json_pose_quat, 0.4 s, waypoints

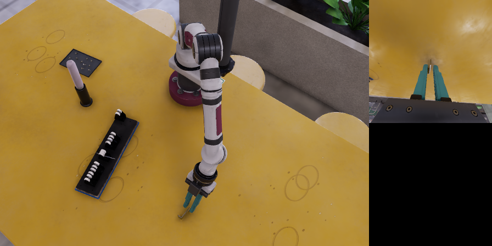R 389 297 798, 41 -1 -91, 1 100 -1, 14. Camera 673 495 1875, -41 -32 -85, -62 79 0
{"arm": {"position": [0.389, 0.297, 0.798], "rotation": [0.209, 0.004, 0.978, -0.006], "gripper": 0.014}}

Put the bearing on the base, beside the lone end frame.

{"arm": {"position": [0.395, 0.297, 0.782], "rotation": [0.209, 0.003, 0.978, -0.005]}}
